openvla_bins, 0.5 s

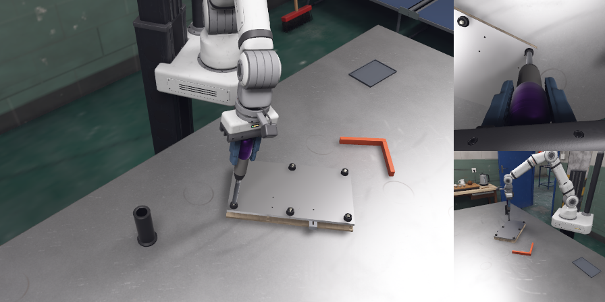R 36 12 967, -11 74 66, -91 20 -37, 34. Base. Camera 1651, 0 -71 -71

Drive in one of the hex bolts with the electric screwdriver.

128 128 128 128 128 128 1 128 128 128
